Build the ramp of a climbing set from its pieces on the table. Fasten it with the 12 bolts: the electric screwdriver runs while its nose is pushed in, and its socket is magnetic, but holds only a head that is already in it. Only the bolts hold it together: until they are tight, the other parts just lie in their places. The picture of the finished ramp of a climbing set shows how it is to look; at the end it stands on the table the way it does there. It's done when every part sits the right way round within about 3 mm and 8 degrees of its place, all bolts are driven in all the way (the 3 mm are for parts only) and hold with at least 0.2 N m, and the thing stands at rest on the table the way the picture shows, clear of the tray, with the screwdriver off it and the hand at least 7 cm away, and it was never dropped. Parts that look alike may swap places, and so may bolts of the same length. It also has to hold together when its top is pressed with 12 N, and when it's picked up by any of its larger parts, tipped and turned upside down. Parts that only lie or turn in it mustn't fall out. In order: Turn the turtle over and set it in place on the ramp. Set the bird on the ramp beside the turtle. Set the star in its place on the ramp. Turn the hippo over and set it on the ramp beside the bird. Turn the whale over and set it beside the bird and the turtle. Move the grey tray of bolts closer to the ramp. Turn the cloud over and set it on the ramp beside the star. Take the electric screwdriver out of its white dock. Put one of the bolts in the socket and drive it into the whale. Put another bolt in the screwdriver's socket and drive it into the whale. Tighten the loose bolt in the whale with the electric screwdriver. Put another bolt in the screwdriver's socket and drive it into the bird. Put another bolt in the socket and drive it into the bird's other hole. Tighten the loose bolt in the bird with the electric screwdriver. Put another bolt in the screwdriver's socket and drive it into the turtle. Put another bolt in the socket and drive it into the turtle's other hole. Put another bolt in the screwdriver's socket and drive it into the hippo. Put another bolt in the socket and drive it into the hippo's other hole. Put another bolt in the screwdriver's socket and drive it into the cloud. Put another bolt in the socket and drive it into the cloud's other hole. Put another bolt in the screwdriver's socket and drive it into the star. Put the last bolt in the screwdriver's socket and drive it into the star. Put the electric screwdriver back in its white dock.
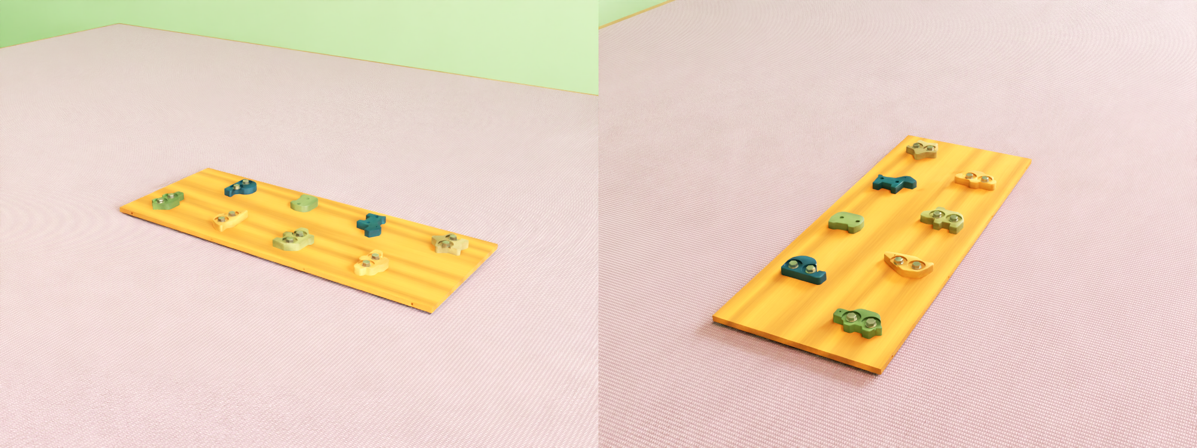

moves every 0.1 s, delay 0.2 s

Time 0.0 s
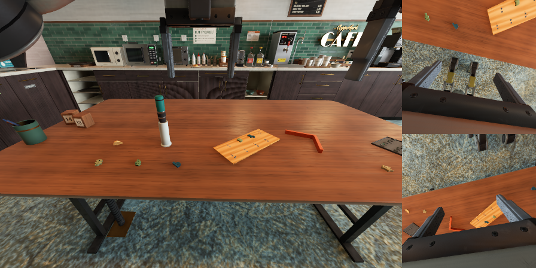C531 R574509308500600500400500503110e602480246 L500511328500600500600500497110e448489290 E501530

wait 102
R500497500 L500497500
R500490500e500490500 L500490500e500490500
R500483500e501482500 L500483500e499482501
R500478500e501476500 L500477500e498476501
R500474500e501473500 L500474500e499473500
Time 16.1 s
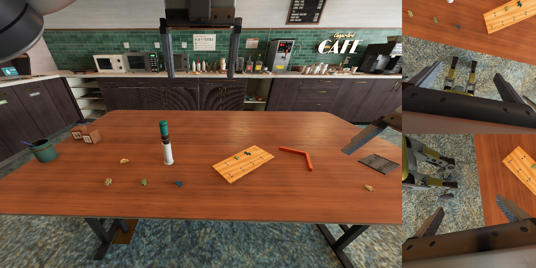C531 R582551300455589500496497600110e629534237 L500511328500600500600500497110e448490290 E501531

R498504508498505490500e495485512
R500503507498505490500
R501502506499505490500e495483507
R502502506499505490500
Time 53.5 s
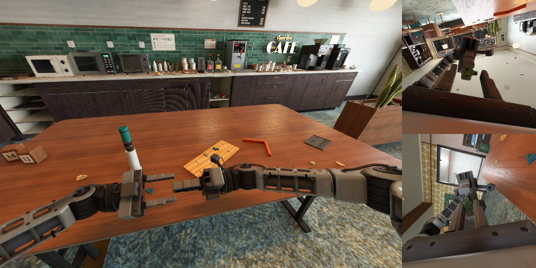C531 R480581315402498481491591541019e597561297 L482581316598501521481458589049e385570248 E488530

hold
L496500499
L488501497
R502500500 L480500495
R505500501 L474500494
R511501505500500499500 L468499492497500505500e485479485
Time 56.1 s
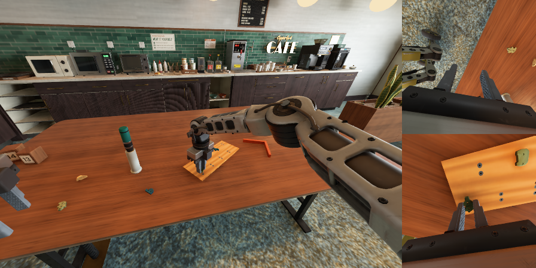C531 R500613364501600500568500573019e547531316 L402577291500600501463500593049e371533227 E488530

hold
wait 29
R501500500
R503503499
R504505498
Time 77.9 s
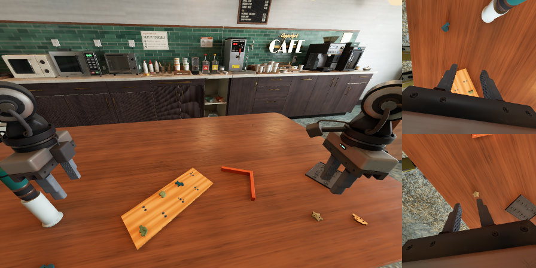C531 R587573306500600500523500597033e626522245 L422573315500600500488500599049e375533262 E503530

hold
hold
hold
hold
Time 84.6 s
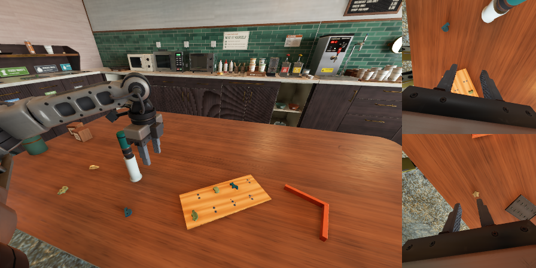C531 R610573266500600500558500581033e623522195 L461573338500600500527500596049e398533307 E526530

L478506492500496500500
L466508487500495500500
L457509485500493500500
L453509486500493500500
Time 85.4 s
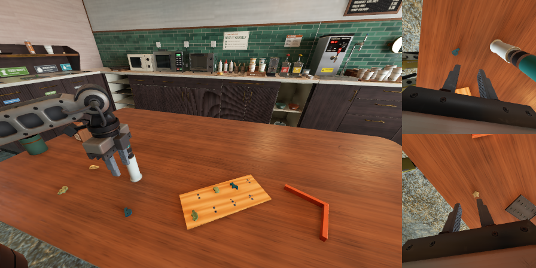C531 R610573266500600500558500581033e623522195 L436579330500600501514499599037e382536283 E526530

L453516510500492501500
L453516515500492500500
L454516519500492500500
L456516521500492500500
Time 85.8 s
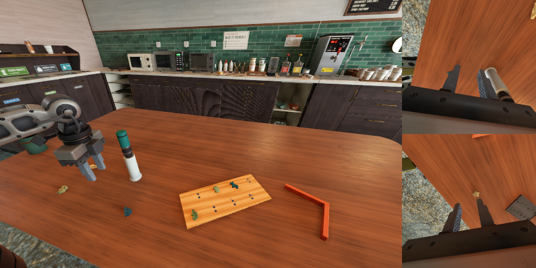C531 R610572266500600500558500581033e623522195 L415585332500600501501499600037e378535270 E526530

L458516524500492500500e502503510
Re500497500 L460515526500492501500
L464515532500492501500e507501525
L470516539501492501500
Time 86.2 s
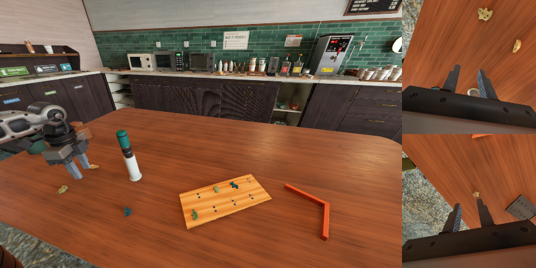C531 R610572266500600501558500581033e623522195 L395592341501600500489500599037e378535271 E526530

L475516544501492500500
L479513546501493500500e523501548
L484512541501494501500
L489513533500495501500
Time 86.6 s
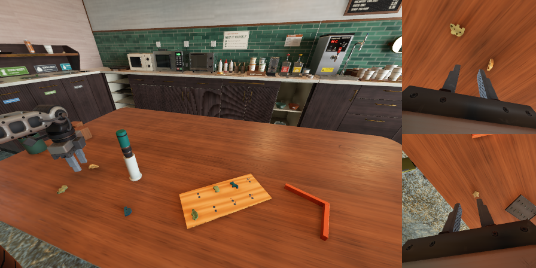C531 R610572266500600501558500581033e623521195 L380599357501600500476500597037e383536285 E526530

L494514522500497500500
L499515511501499500500
L501512504
L501505501
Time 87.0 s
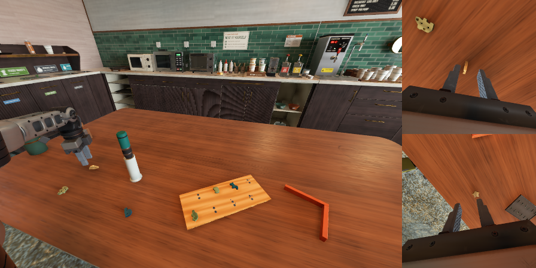C531 R610574266500600500558500581033e623522195 L374606370501600499469501595037e394540303 E526530

hold
hold
hold
hold
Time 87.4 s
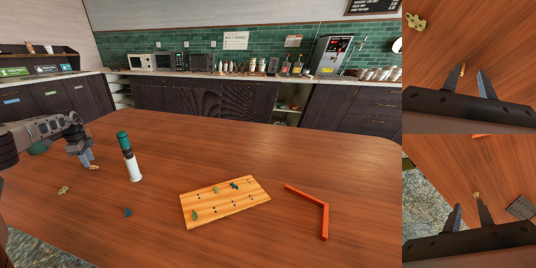C531 R610573266500600500558500581033e623522195 L374609371500600500469500595037e395541304 E526530

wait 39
L504503501
L507505501500500501500
L506508501
L502509500
L501507502
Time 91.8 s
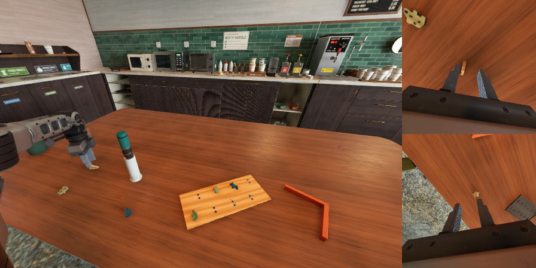C531 R610573266500600500558500581033e623522195 L375610372500600500469500595037e395541304 E526530

L499503504
L498500505
L498499505
L499499505
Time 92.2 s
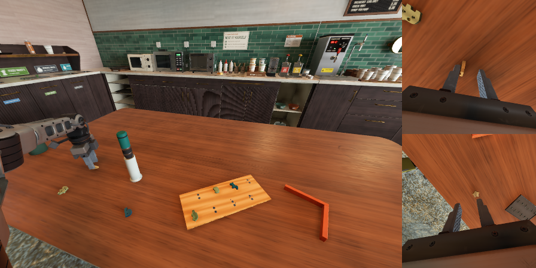C531 R610573266500600500558500581033e623522195 L376613373499600500469499595037e396542305 E526530

L499499504
hold
L500500498
L502499494
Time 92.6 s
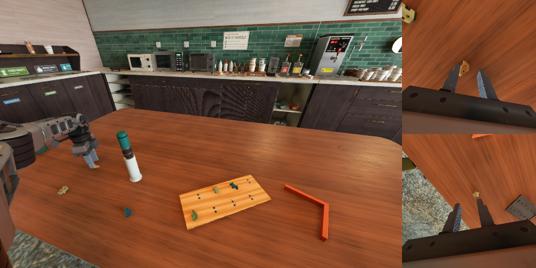C531 R610573266500600500558500581033e623522195 L376613375499600500469499595037e399543308 E526530

L503498492
L503499494
L501500498
hold
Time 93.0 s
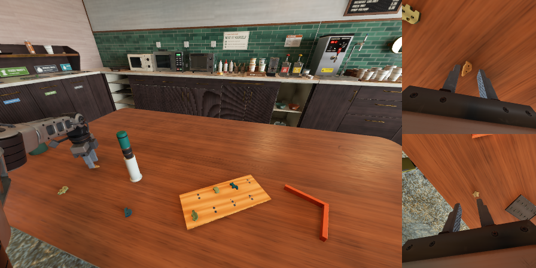C531 R610573266500600500558500581033e623522195 L376612373499600500469499595037e396542305 E526530

hold
hold
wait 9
L500501500500501499496
L501505500500502499500
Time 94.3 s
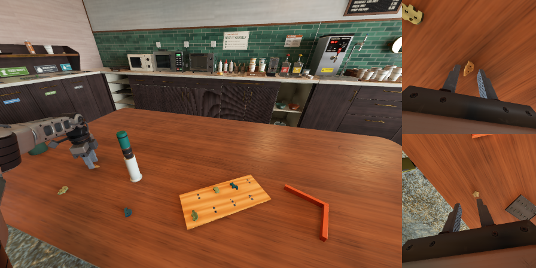C531 R610573266500600500558500581033e623522195 L377612372499600500469499595037e396541304 E526530

L501508500500503500500
L501508500
L500506500
L500504500
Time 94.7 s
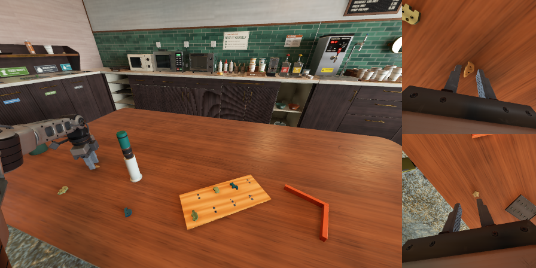C531 R610573266500600500558500581033e623522195 L377614372500600500472500596033e396542305 E526530

hold
hold
L501501500500500499467
hold
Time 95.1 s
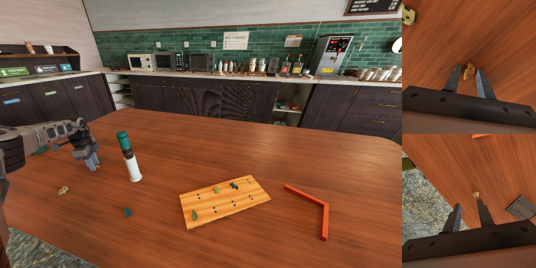C531 R610573266500600501558500581033e623522195 L377616372500600500472500596033e396543305 E526530

L500501501500500500500
hold
hold
hold
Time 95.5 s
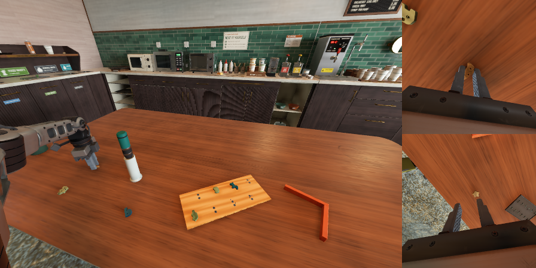C531 R610573266500600501558500581033e623522195 L377616372500600500472500596018e397543305 E526530

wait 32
R500502500500500500527 L500498500
R502507500500502500500 L499492500500499500500
R505515499500504500500 L502484495499497500500
R508525497500506500500 L510479481498492500500
R511533496500508500500 L518477469497489500500
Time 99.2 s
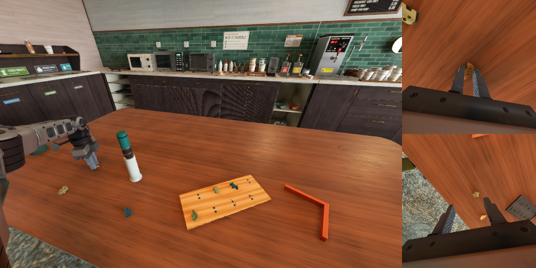C531 R610575266500600500559500581060e623522195 L377614372500600500472500596018e396542305 E526530

R513539495500510500500 L523477463497488499500
R513541495500511500500 L526478460496487499500
R512539496501510500500 L527479456496487499500
R511534497501509500500e501512499 L527481455496487499500
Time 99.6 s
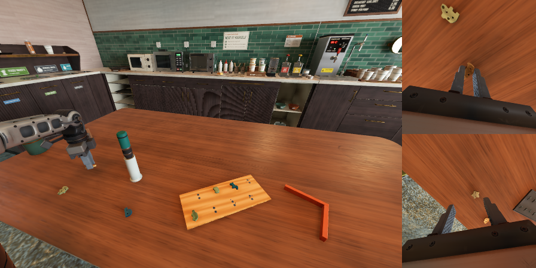C531 R615589265500600500569500573060e624527193 L384605361501600497458503591018e386537291 E526530

R507528498500506499500 L529482458496486499500
R504522500 L532484461495486500500
R502517501 L535485463495486500500
R501512500 L538487465496486500500
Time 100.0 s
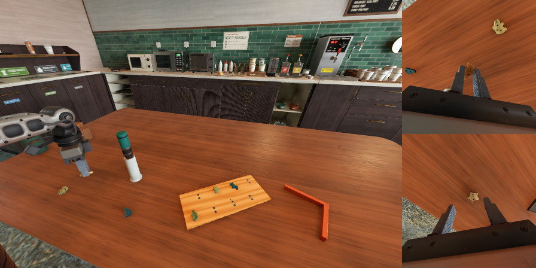C531 R619604263500600500578500563060e624531193 L396596342502600493441507580018e379534276 E526530

L541491468498484502500
L543494473499482503500
L546496477499482503500
L548499480499483503500
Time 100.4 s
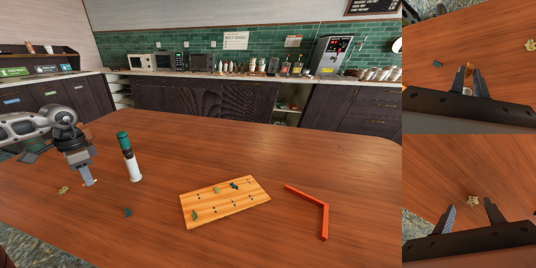C531 R620610263501600500578499563060e625532195 L413590327502599489424509565018e378532269 E526530

L548500481499483503500
L548501482499483503500
L548502483500482503500
L548504485500482503500
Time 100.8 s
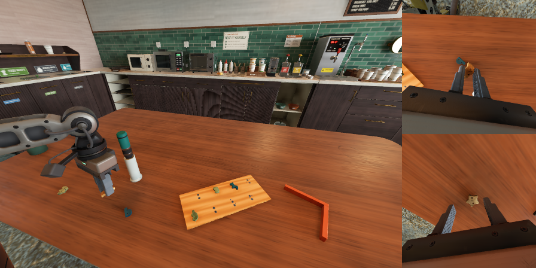C531 R620610263501600500578499563060e624532195 L433589317500599489409505542018e379532275 E526530

L549506489501483503500
L550508494502483502500
L550508499502484501500e537512548
L550509504503485501500
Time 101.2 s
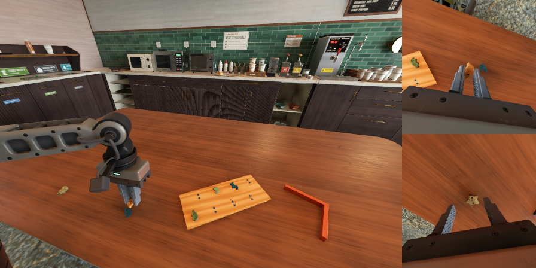C531 R620609263501600500578499563060e625532195 L455591311498599489401499517018e388537294 E526530

L550510509504486500500
L549512510503486499500
L549513510503486499500
L550514510504486500500
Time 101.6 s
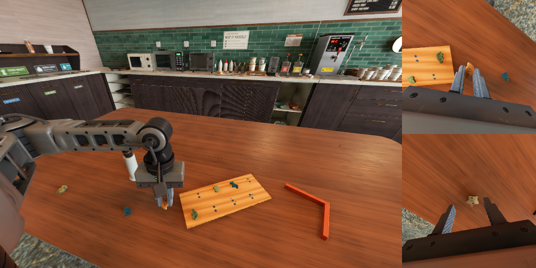C531 R620608263501600500578499563060e624532194 L477594312498600493400498494018e406541314 E526530

L549515511504486500500
L544515511503487499500
L535515509503490498500
L525515506502493499500
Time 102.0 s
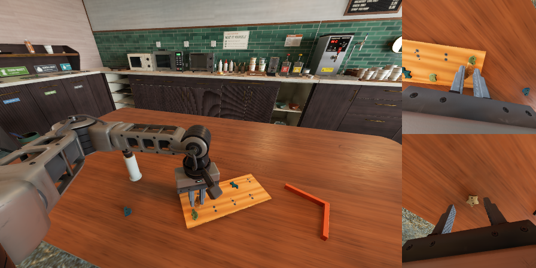C531 R620608263501600500578499563060e624532194 L499600316499600498404498473018e428546325 E526530

L512515503501496499500
L503513501
L500507500
L500502500
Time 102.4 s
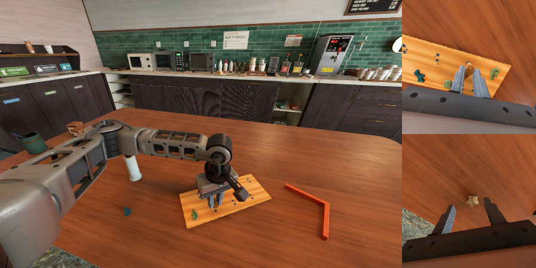C531 R620608263501600500578499563060e624532194 L511606319500600500407500462018e439550327 E526530

hold
hold
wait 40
L501503501
L502505503500501500500
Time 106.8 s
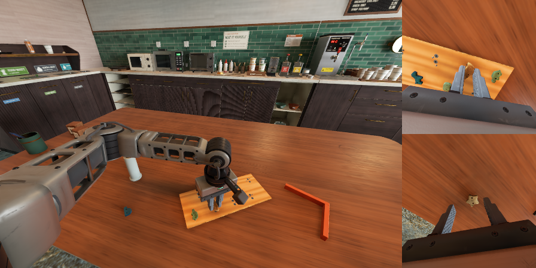C531 R620608263501600500578499563060e624532194 L511608319501600501407501462018e439551327 E526530

L501506502
L500505501
L500504500
L500503500
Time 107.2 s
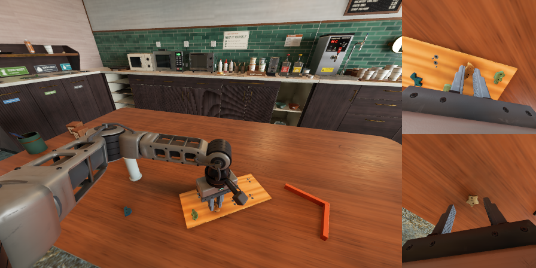C531 R620608263501600500578499563060e624532194 L511610320500600500407501463018e439551326 E526530

L500503500
L500503500
L500502500
L500502500
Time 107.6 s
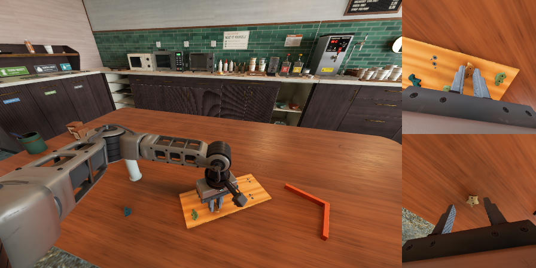C531 R620608263501600500578499563060e624532194 L511612320501600501407501463018e439552326 E526530

hold
hold
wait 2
Le499514496
hold
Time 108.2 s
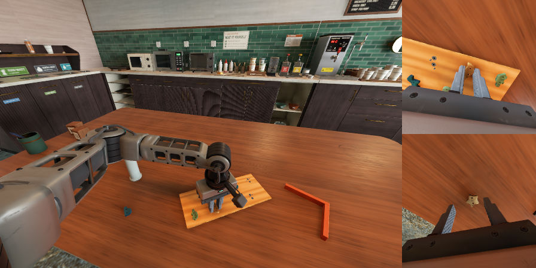C531 R620608263501600500578499563060e624532194 L511612320501600501407501463018e439553326 E526530

L500501500
hold
hold
hold
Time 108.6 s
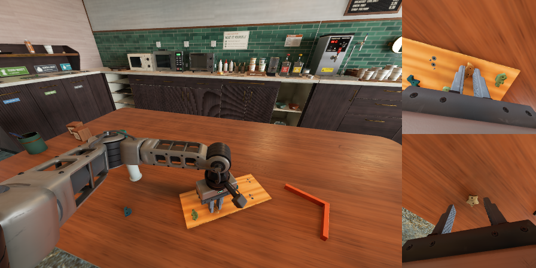C531 R620608263501600500578499563060e624532194 L511613320501600501407501463018e439556325 E526530

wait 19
L500499500
hold
L500499500500500500514
L500500500
hold
hold
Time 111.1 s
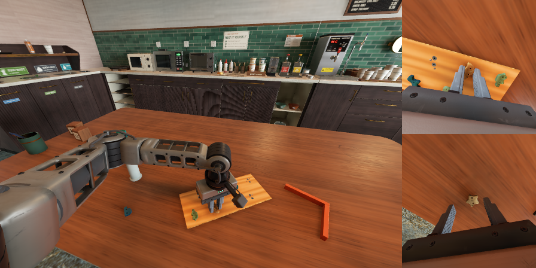C531 R620608263501600500578499563060e624532194 L511612320501600501407501463031e439556325 E526530

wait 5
Le500509497
hold
hold
hold
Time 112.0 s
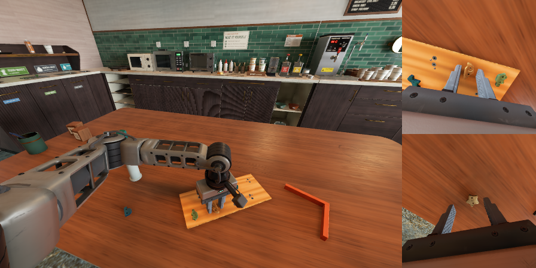C531 R620608263501600500578499563060e624532194 L511612320501600501407501463032e439558325 E526530

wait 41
E488500
E462500
E429500
E401500
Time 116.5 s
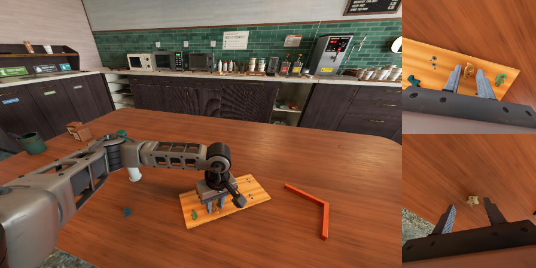C531 R620608264501600500577499563060e625532195 L511613320500600501407501463032e439559324 E526530

E386500
E390500
E411500
E445500
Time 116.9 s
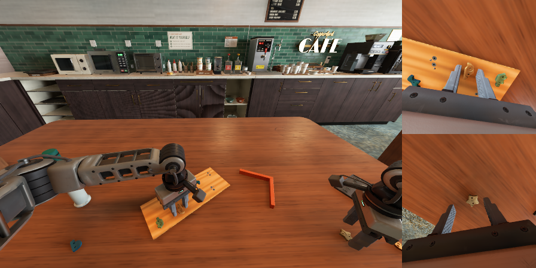C531 R603608299501600500554499584060e629532235 L483613319500600501423501436032e412559301 E508530

hold
hold
hold
hold
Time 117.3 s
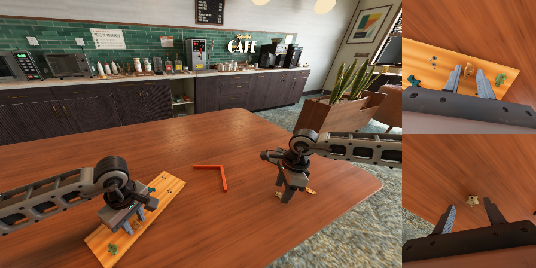C531 R570608332500600501520499598060e617532281 L451613306500600501452501412032e392559264 E486530

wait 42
R500503501500501501483
R501507503
R501511504
R501512504
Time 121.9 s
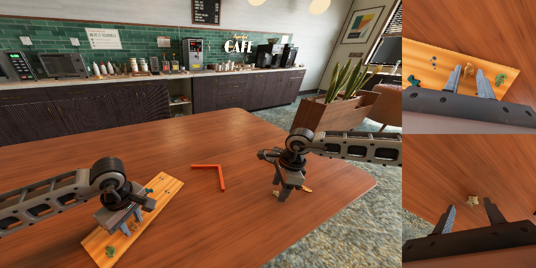C531 R569609333500600501519499598055e617532283 L450613306500600501453501412032e391559263 E486530

R501511502
R501509501499500500500e499506501
R501505500 Le500500500
R500502500e501503499
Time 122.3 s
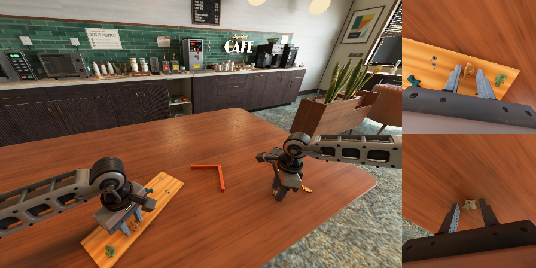C531 R570614334500600501520500598043e616533284 L450613306500600501453501412032e391559263 E486531

R500502500500500500460 Le500498500
R501502499500500500460e501504498
R500502500500500500469
R500502500500500500500
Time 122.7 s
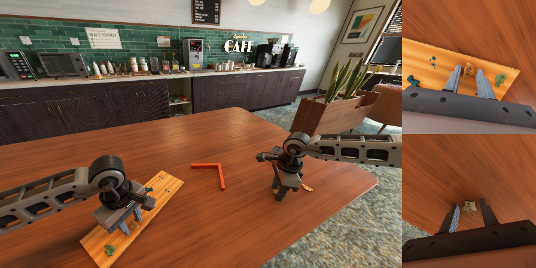C531 R570613334500600500520500598031e616533285 L450611306500600501453501412032e391558263 E486531

hold
hold
hold
hold
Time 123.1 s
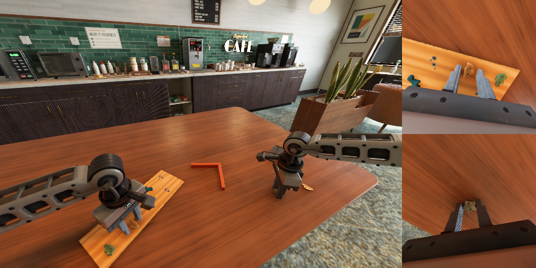C531 R570613334500600500520500598028e616532285 L450610306500600501453501412032e391557263 E486530

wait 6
R500499500 L500496500500501500500
R499493500 L500490500500502500500
R497482499500498500500 L495483498500509500500
R494469497500495500500 L488479495500521500500
R492461496500493500500 L481478493500531500500
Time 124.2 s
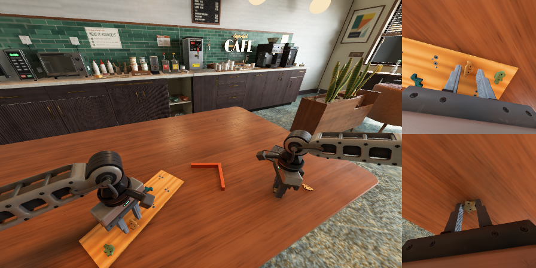C531 R569610334500600500519500598028e616532284 L450607305500600501450501414032e391557263 E486531

R491459495500492500500 L475478490500537500500
R490458494500491500500 L470478488500540501500
R488457493500491500500 L467479488500540501500
R487458493500492500500 L467479488499540500500
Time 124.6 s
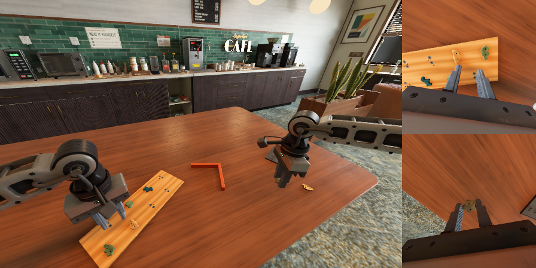C531 R566593332499600500508500600028e617530282 L440597302500600501415501448032e385550258 E486531

R488460494500492499500 L467478489499540500500
R490468495500493499500 L467477489500541500500
R493478496499496500500 L467478489500541500500
R497488498499498500500 L466478489499540501500
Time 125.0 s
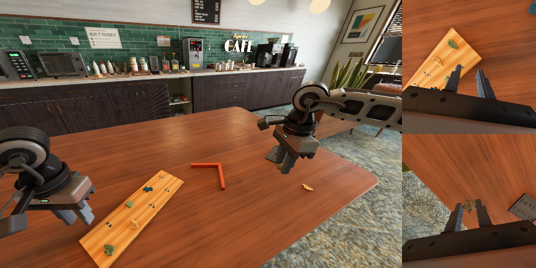C531 R561575329500600501495499600028e616526282 L425588297500600501400500506032e377544246 E486531

R499496499500499500500 L466477488499540501500
L468477488500540500500
R500500500 L469478488500539500500
L474482491499533500500
